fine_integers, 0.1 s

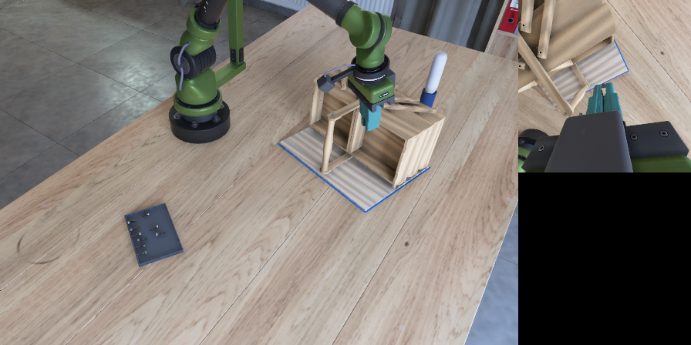R 477 14 974, 10 20 -97, 83 -56 -3, 6. Camera 708 -728 1533, -41 59 -69, 82 57 1
47701,1359,97407,-26485,-14069,-2776,613

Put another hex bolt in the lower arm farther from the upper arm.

47737,3835,97918,-24848,-15840,-3292,5
